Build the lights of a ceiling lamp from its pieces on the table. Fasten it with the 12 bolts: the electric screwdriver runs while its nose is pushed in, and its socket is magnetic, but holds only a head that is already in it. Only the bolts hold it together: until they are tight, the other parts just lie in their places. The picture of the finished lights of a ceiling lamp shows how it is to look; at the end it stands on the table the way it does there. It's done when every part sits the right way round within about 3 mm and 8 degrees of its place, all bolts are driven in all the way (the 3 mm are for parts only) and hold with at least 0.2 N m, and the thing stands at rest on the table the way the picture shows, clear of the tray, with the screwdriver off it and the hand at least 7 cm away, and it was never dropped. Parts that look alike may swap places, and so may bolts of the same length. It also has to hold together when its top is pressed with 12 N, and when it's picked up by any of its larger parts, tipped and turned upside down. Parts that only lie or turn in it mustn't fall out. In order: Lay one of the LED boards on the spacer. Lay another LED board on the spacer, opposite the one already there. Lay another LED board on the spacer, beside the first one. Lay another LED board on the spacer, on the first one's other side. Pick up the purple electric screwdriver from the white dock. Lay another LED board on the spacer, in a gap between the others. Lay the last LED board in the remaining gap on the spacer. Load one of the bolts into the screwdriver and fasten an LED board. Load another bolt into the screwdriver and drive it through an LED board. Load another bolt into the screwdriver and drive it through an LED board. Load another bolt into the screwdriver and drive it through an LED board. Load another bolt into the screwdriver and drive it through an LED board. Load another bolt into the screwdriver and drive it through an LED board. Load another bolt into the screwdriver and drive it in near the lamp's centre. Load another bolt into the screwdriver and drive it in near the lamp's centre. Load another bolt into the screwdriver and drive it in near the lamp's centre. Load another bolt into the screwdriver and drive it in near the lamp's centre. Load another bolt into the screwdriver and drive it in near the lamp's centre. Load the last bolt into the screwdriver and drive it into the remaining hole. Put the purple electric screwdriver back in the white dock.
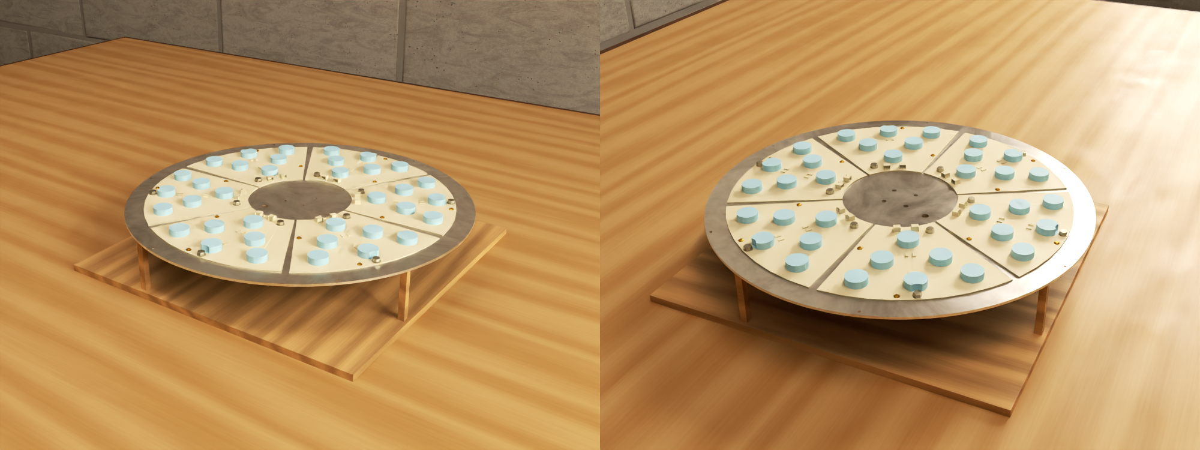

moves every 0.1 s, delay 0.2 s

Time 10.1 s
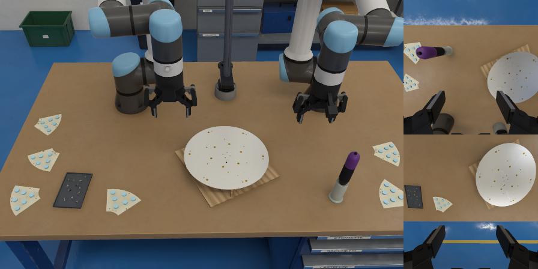C545 R482672444500600500600500502085 L589681448500600500400500498085

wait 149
R499499500500500500485 L501499500500502500485
R498496499500501500500 L504496501500505500500
R494499497500502500500 L511497503500510500500
R488509496500503500500 L521505505500516500500
R482521494500505500500 L531516506500521500500
R478530493500505500500 L537524507500523500500
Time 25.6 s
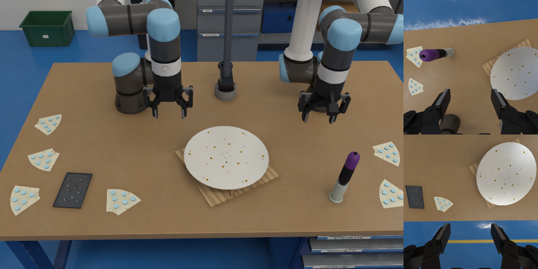C545 R479673443500600500600500500070 L594681449500600500401500513070

R475537491500505500500 L541528506500524500500
R473540490500505500500 L542530502500525499500
R472542489500505501500 L542532499500525499500
R472542490499505501500 L542533496500525499500
R472541490499505500500 L542532494499525499500
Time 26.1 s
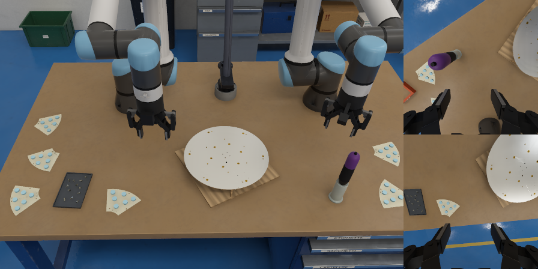C545 R465693438500600501599500490070 L616696451500600501417499556070

R472540491499505500500 L540531491499524499500
R472542491499506501500 L540532489500525499500
R473542490499506501500 L540533488500525499500
R474542490500505501500 L540532487499525499500
R474542490500505500500 L539532487499525499500
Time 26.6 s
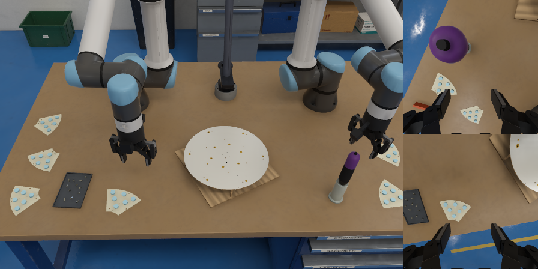C545 R450716432500600500598500479070 L638714446500600501453499588070

R475543490499505500500 L539533487499525499500
R477543492499505501500 L539534486499524499500
R480540493499505501500 L538535486500524499500
R484535495499504500500 L536536487500524499500
R490528497499503500500 L531534489499523500500
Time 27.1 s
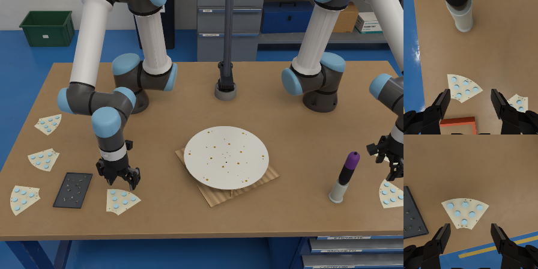C545 R437739427500600500595500470070 L660732439500600501499499600070

R495519498500503501500 L525532491499522500500
R498510499 L518525493499517499500
L510518496499511499500
R500501500 L504510498499506499500
hold
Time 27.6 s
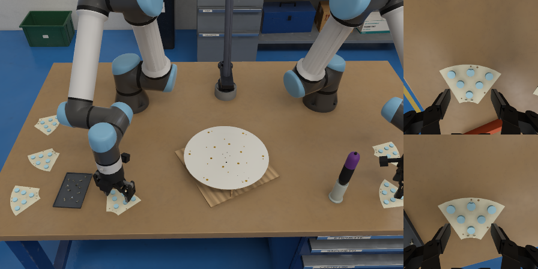C545 R434748427500600500594500466070 L672747435500600501534499594070

L500501500
hold
hold
hold
hold
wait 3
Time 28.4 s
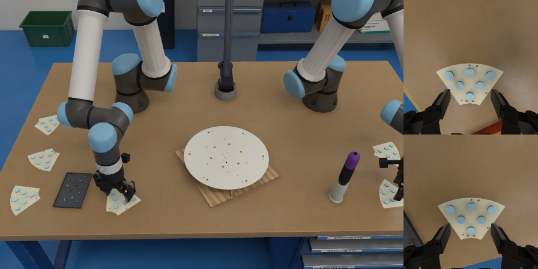C545 R434748427500600500594500466070 L672748435501600500535500594070

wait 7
R501502500 L500502499
R501504500 L499504499
R500506500499500500500 L499506499
R500506500 L500506499
R500505500 L500506500
R500505500 L500505500
R500505500 L500505500
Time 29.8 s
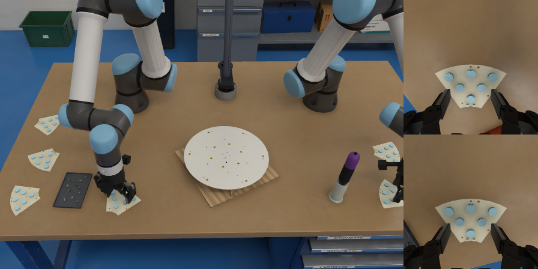C545 R434751427500600499594500466070 L672751435501600500535500594070

R500505500 L500505500
L500504500
R500502500 L500502500
hold
hold
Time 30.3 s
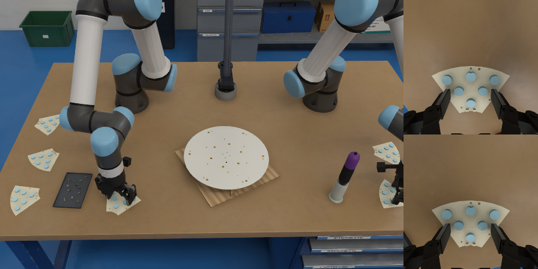C545 R434753427500600499594500466070 L672753435501600500535500594070

hold
hold
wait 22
L500500500500500500460
L500500500500500500460
L500500500500500500460
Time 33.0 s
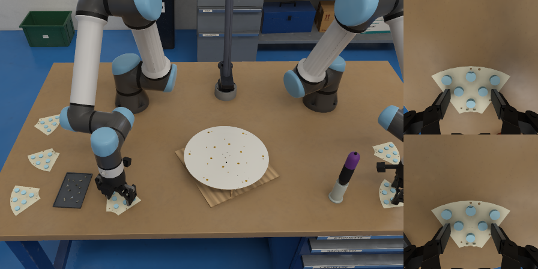C545 R434753427500600499594500466070 L672753435501600500535500594063

L500501500500500500490
L500498500500500500490
L500493500500500500490
L497487502500498500500
L489480508500494500500
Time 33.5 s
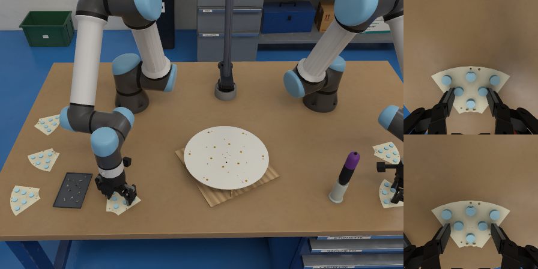C545 R434753427500600499594500466070 L672752435501600500535500594056

L481476515500489500500
L473474520501483500500
L467475523501479501500
L462475525501477501500
L460478525501477501500
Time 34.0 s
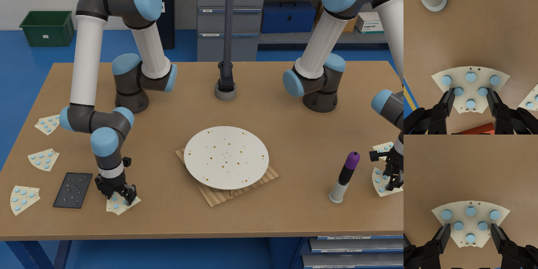C545 R434753427500600499594500466070 L660739443501600500510500599056

L459480524501476500500
L457483522501476500500
L455486520500477501500
L453488519500477501500
L453491517501476501500
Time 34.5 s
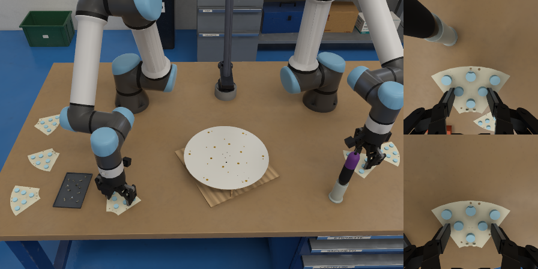C545 R434753427500600499594500466070 L637729456501600500466501594056

L452494515501476501500
L450497512500476501500
L449499510500477501500
L449500507500477501500
L448502504500476502500
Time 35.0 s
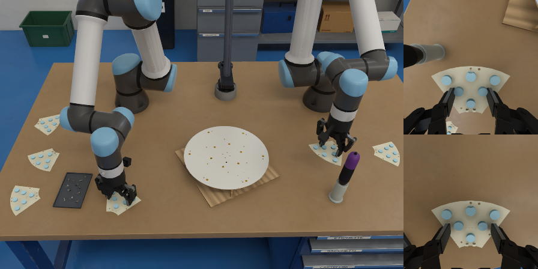C545 R434753427499600499594500466070 L610726464501600500428501569056

L448503501500477502500
L447504498500477501500
L448505495500476501500
L448505492500476501500
L449505489500476502500
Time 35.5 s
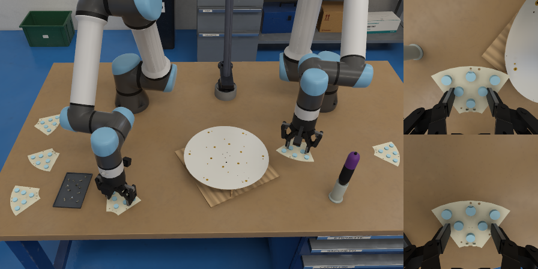C545 R434753427499600499594500466070 L582728464501600500405501530056

L450506487500477502500
L450506485500477501500
L451506484499476501500
L453507482499476501500
L457509483499478501500
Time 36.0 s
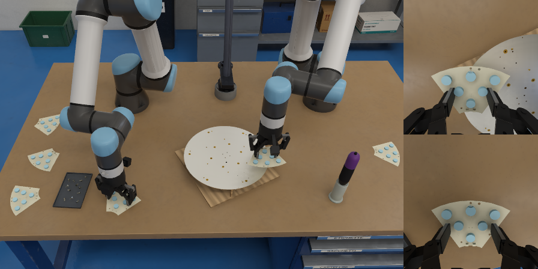C545 R434753427499600499594500466070 L555730457501600500401501485056

L463511485500480501500
L473512489500484501500
L484511493500489501500
L493508496499495501500
L498504498499498501500
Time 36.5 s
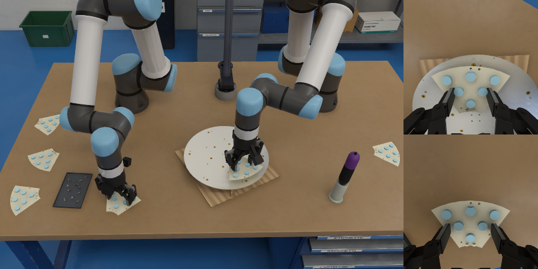C545 R434753427499600499594500466070 L538736450501600500411501454056

hold
L500500500
hold
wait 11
L500502500
L500504500
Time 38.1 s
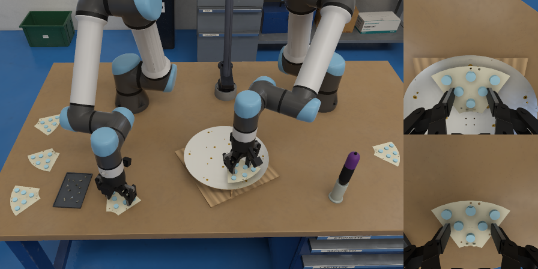C545 R434753427500600499594500466070 L537737450500600499412500452056

L500506501
L500506501
L500505500
L500504500
L500504500
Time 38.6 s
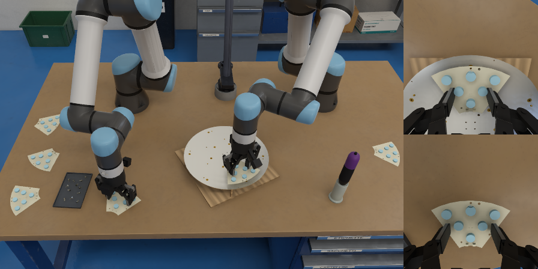C545 R434753427500600499594500466070 L537739450500600499412500452056

L500503500
hold
hold
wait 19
R500500500500500500460 L500501500500500500515
R500500500500500500460 L500501500500500500514
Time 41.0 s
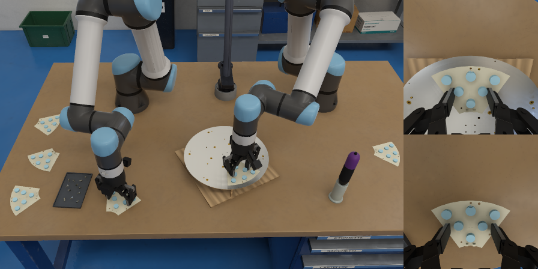C545 R434753427500600499594500466070 L537740450500600499412500452056

R500500500500500500460
R500500500500500500490 L500500500
R500498500500500499490 L500497500
R500493500500500499490 L501492500500501500500
R504486503500498500500 L506488502500503500500
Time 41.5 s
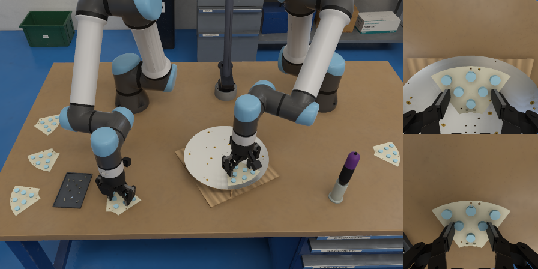C545 R434753427500600499594500466057 L537740450500600499412500452071

R512480509500497501500 L516488504500506500500
R521478516500495500500 L529491507500511500500
R531480523500491500500 L541494510500517500500
R537483528501489500500 L548498511500520499500
R539485530501489500500 L550501512501521499500
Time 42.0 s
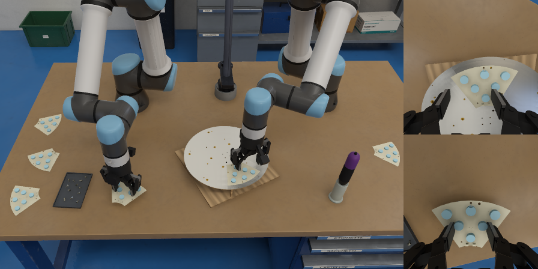C545 R443743433500600499597500475057 L549735453499600499405499468071

R540488531501489500500 L549503513501521499500
R540491531501488500500 L550503513500522499500
R540493532501488499500 L550504512500522499500
R539494532500489499500 L550504512500521499500
R540495531500489499500 L551503512501521499500
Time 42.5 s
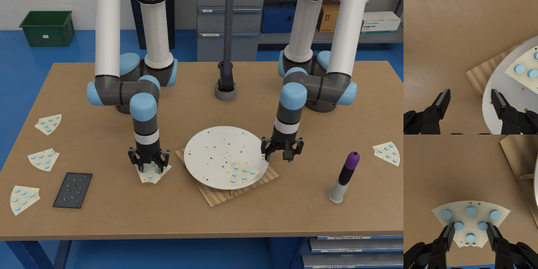C545 R465737451499600499600501497057 L577736460500600499400500509071

R541497531501488499500 L551503512500522499500
R540497530501488500500 L549503512500522499500
R541497530501488500500 L550503513500522499500
R541497531501489499500 L550503513501521499500
R541497531500489499500 L550504512501521499500
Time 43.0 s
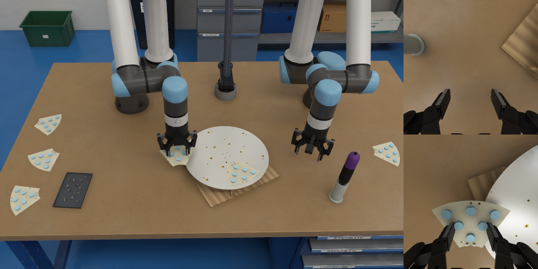C545 R488735468499600499598501519057 L605738467499600499413500549071

R541496532500488499500 L552504512500522499500
R540497531501488499500 L551503512500522499500
R537499528501489499500 L552503512500522498500
R530503523501490499500 L551503512500521498500
R522506517501492499500 L551503512500522499500
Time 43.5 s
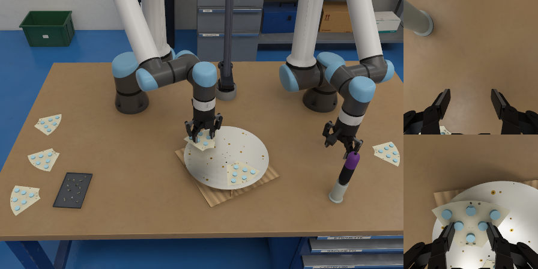C545 R509733485499600499592501540057 L633740474499600500441500580071

R512509508500495499500 L550504511500522499500
R505507502 L551504511500522498500
R501504500500499500500 L550504512501521498500
R500501500 L550504512501521499500
L549505511500522499500
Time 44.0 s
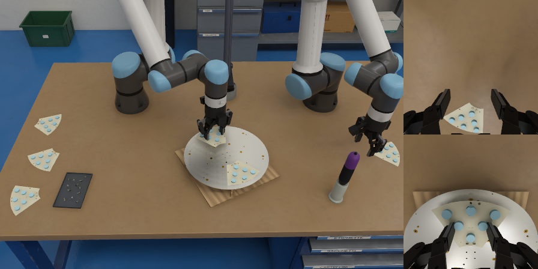C545 R516737490500600500588500548057 L660742481500600500479500598071

L545507510500521499500
L538510509500518499500
L527511506500513499500
L516510503500508499500
L507507501500505499500
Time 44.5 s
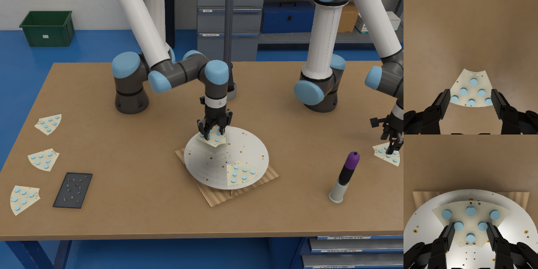C545 R516737490500600500588500548057 L682747486499600500514500599071

hold
L500500500500500499500
L500500500
hold
hold
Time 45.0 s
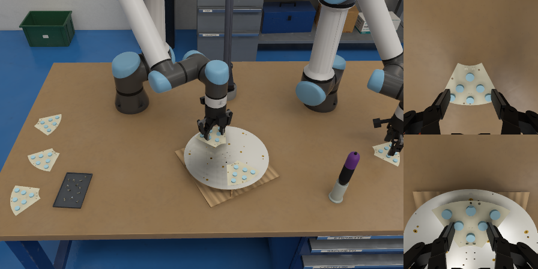C545 R516737490500600500588500548057 L684748487500600500518500598071

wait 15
R500502500 L500502500
R500504500 L500504499
R500505501 L500505499501499500500
R500505500 L500505499
R500505500 L501506499
